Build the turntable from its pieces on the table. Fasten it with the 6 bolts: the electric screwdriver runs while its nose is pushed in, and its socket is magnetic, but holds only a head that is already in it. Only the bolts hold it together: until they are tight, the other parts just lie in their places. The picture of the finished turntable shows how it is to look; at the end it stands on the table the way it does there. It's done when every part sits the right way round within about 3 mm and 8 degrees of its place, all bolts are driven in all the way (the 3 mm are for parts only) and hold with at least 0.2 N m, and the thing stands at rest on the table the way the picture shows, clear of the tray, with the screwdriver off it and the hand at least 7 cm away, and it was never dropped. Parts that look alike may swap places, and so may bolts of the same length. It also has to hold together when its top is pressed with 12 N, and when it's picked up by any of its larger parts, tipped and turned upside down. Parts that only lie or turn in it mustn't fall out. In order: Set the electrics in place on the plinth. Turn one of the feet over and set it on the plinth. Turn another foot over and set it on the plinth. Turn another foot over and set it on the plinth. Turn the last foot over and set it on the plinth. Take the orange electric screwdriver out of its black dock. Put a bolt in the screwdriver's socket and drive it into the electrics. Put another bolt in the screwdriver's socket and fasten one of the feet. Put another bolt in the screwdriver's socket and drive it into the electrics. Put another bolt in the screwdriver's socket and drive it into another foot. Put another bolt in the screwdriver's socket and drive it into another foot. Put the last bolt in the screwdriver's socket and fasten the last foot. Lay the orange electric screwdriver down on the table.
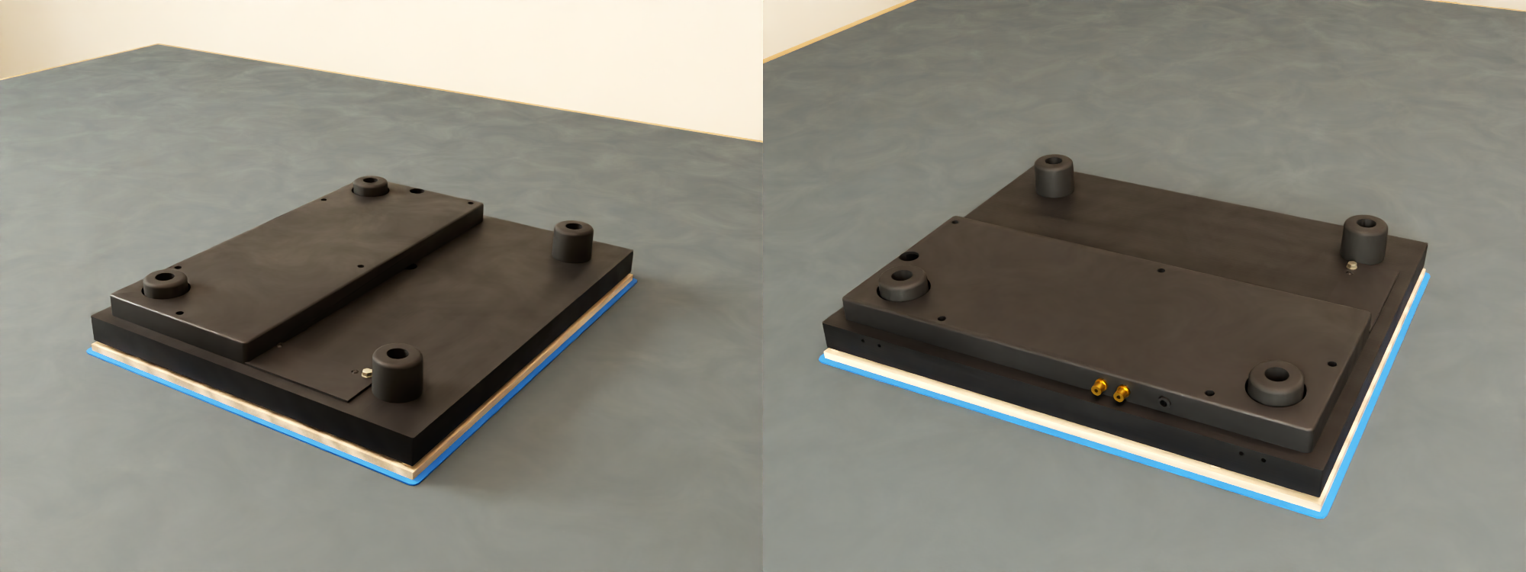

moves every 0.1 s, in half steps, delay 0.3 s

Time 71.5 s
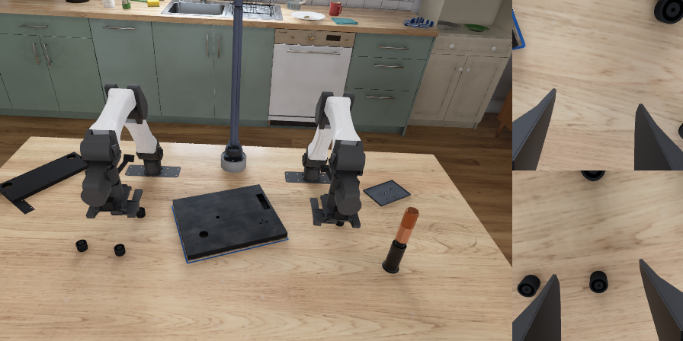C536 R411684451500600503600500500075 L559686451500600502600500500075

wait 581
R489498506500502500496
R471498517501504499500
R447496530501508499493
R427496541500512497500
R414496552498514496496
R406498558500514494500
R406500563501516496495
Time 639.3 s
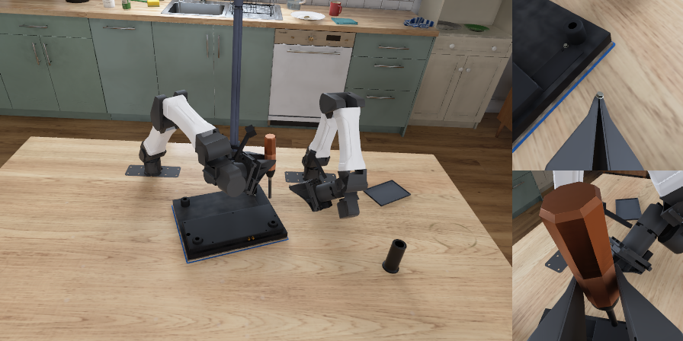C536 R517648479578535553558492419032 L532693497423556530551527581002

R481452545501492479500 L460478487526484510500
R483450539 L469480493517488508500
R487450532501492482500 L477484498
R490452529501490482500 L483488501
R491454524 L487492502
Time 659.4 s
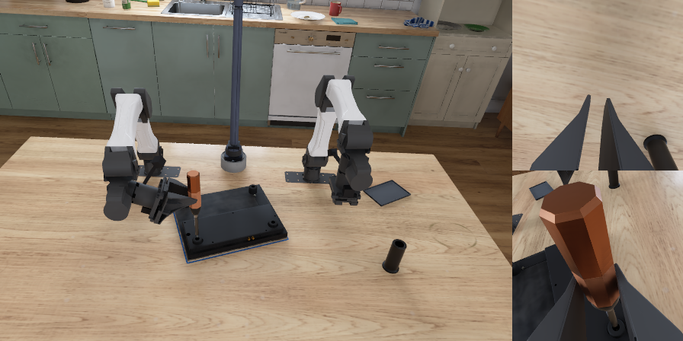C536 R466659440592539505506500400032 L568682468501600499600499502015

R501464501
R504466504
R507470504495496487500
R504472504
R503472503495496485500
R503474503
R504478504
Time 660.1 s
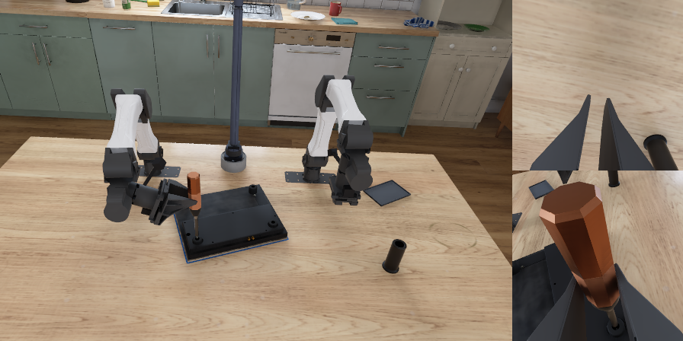C536 R467660440592539506506500400032 L568682468501600499600499502015

R503476503
R506474503
R506472503
R501470501495498485500
hold
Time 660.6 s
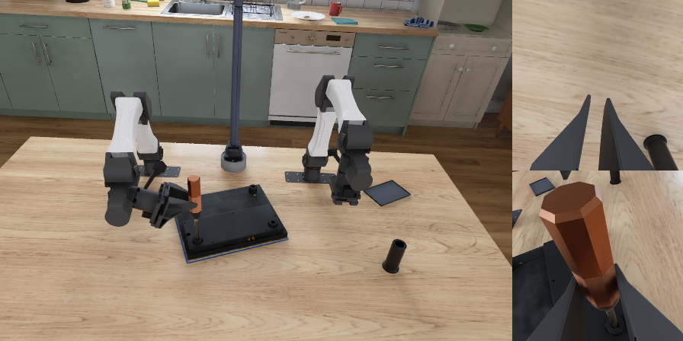C536 R467663440592539507507500400032 L568682468501600499600499502015

hold
hold
hold
hold
hold
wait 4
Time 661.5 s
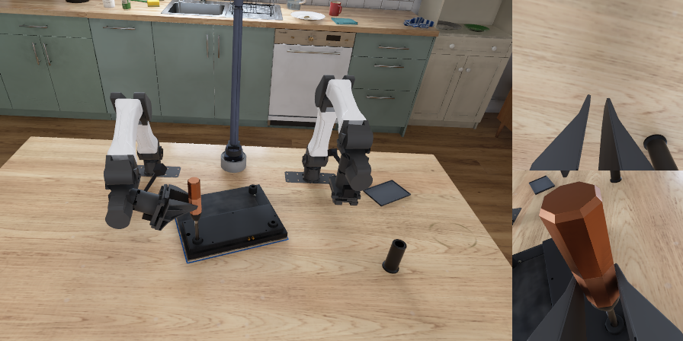C536 R467664440592539507507500400032 L568682468501600499600499502015

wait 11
R504462501
R506462503
R506466503496496483500
R504468504
R506468503
R506464503
R504466501
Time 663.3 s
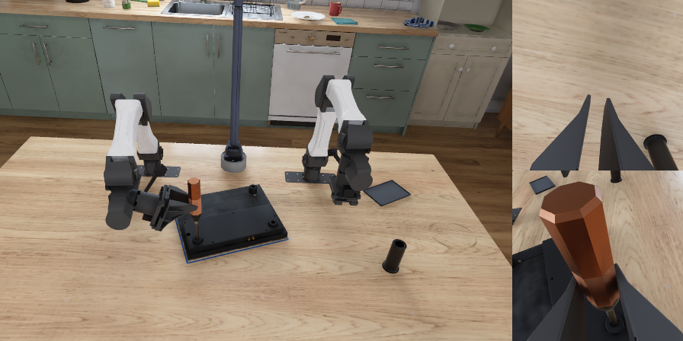C536 R467665441592538508508500400032 L568682468501600499600499502015

hold
R507466504
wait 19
R506480503498498490500
R503506503500498500500
R500532503503498511500
R497562503508500521500
R493576502511500526500
R492574503
R496560504509500519500
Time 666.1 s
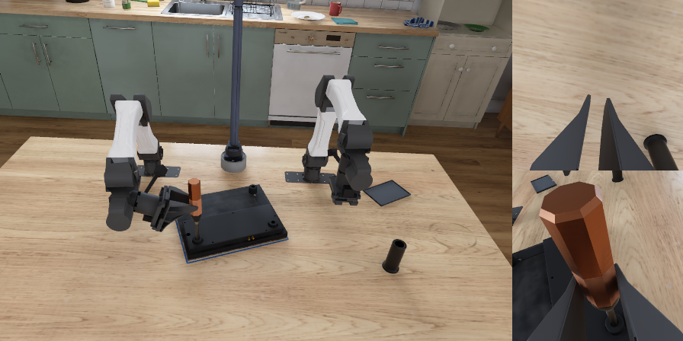C536 R467666441591540508509500400032 L568682468501600499600499502015

R497532500506500508500
R500510500503500500500
R504494501500498494500
R506486503500498492500
R506484503500498492500
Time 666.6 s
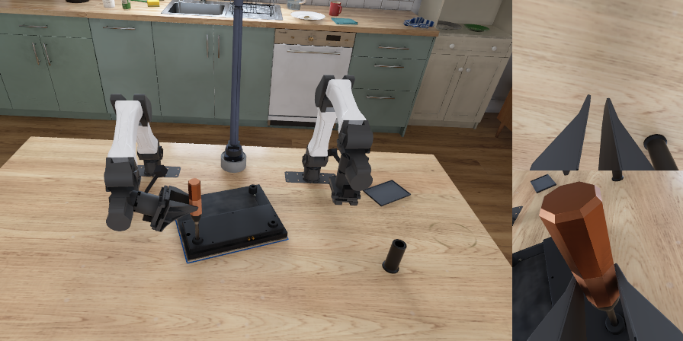C536 R467666441592539508509500400032 L568682468501600499600499502015

hold
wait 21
R504486501
R503500500501500499500
R501518499504500504500
R499538501508500512500
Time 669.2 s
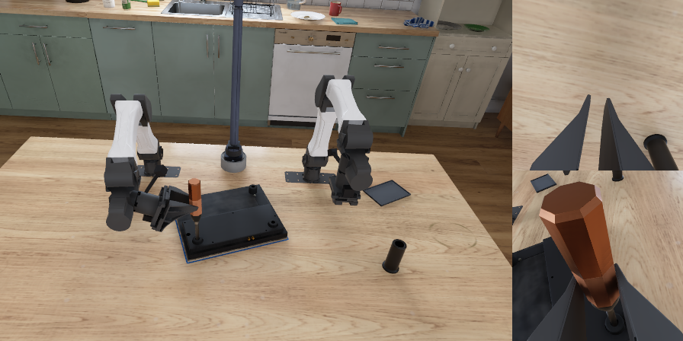C536 R467666441592539508509500400032 L568682468501600499600499502015

R494560503508500521500
R493564502509500522500
R493558502509500519500
R499534504507498510500
R501508501503498500500
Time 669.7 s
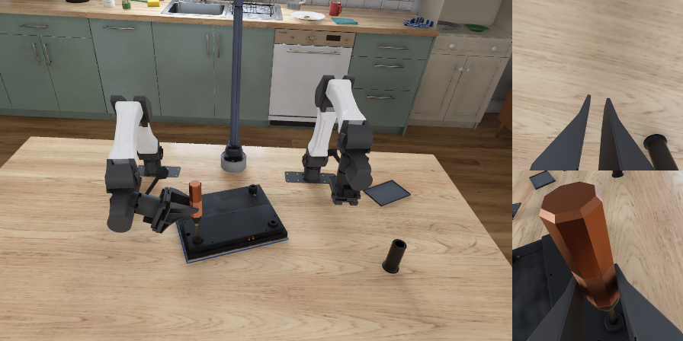C536 R467668440591541508509501400032 L568682468501600499600499502015

R504490501500498494500
R503476497500500489500
R504472498501500487500
hold
hold
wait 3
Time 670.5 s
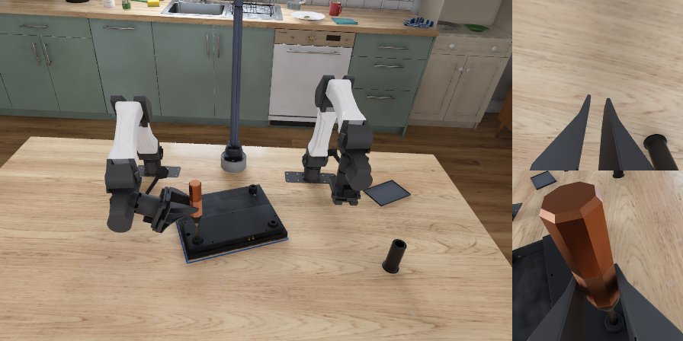C536 R467667441591540509509500400032 L567682468501600499600499502015

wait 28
R503470500
R500464497498500485500
R501460499498500482500
R503462500498498482500
R504468501
R503478500500500489500
R499490499501500493500
R497510500503500500500
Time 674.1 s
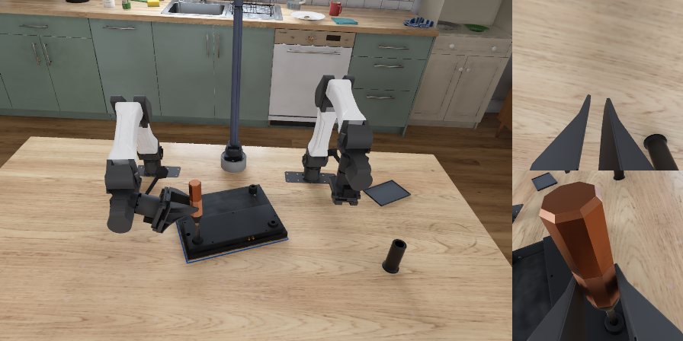C536 R467667441592539509510500401032 L567682468501600499600499502015

R499532501505500507500
R496554502508500515500
R489576500511502524500
R489592503513500531500
R488604508514500535500
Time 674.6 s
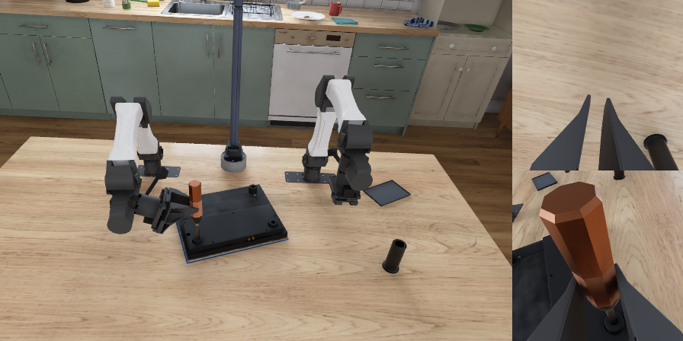C536 R467668441591540509510500401032 L567682468501600499600499502015

R483604506514500535500
hold
hold
hold
hold
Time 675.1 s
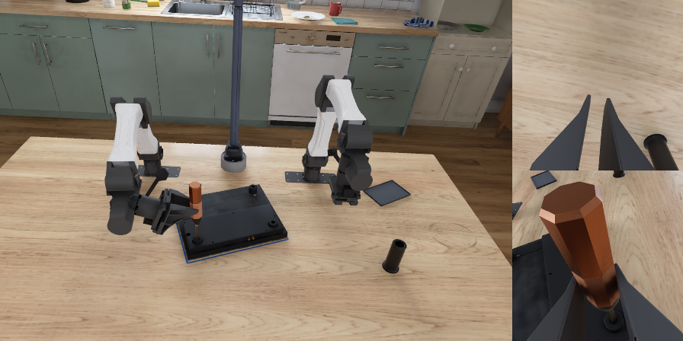C536 R467669440591541509510500400032 L567682468501600499600499502015

hold
R483598506
R483596506513500533500
R486598506
R486600506
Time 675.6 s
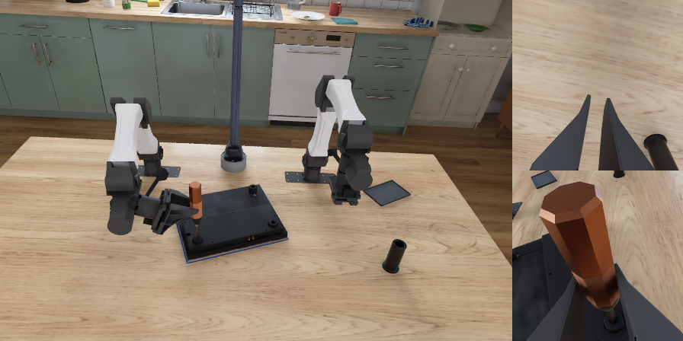C536 R467669440591541509510500400032 L567682468501600499600499502015

R483600506
R485602508514500535500
hold
hold
hold
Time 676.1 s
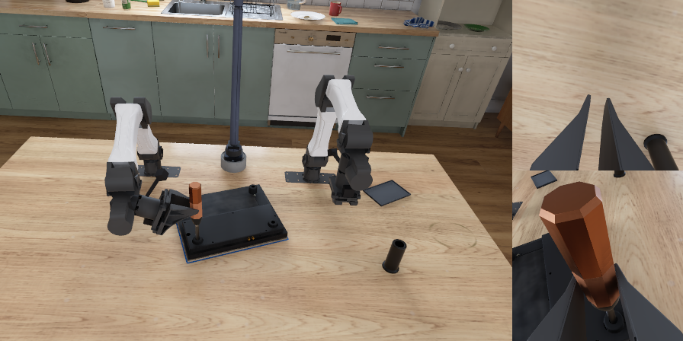C536 R467670440591541509510500401032 L567682468501600499600499502015

hold
hold
hold
R483602506
R483602506513502536500
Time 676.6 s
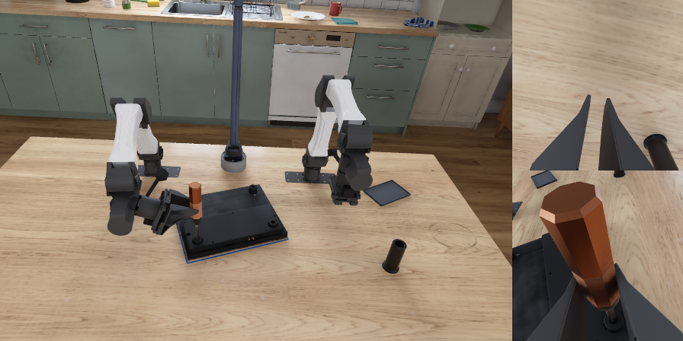C536 R467670440591541509510500401032 L567682468501600499600499502015

hold
R482602508
R483604506
R485604508516500536500
R480606506
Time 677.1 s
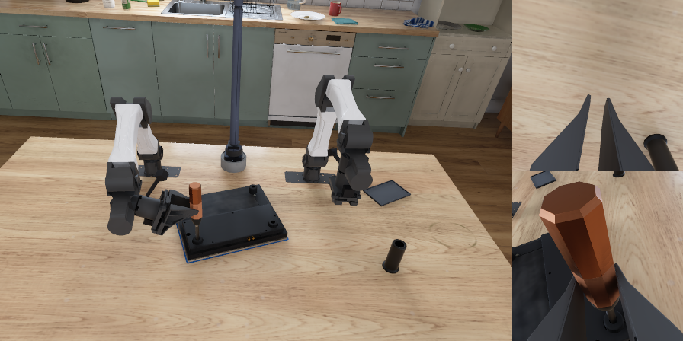C536 R467670440591541509509500400032 L567682468501600499600499502015

hold
R485606508
hold
hold
R483606506
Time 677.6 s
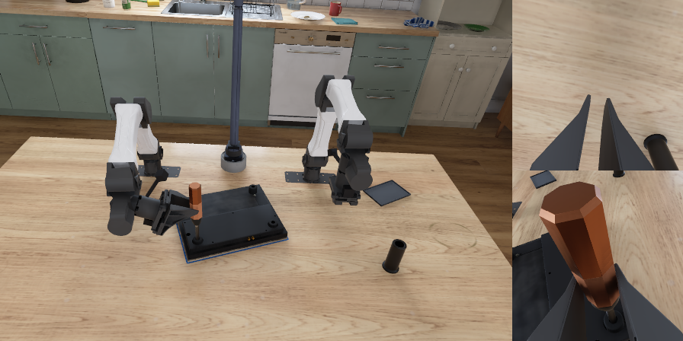C536 R467670440591541509510500400032 L567682468501600499600499502015

R485608508
hold
hold
hold
hold
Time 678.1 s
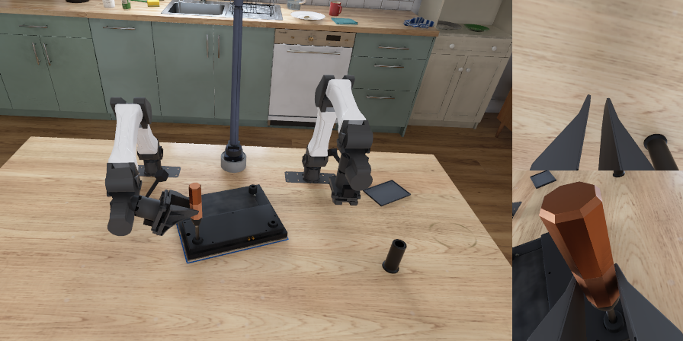C536 R467670441591541509510500400032 L567682468501600499600499502015

R483608506
hold
hold
hold
R485608508
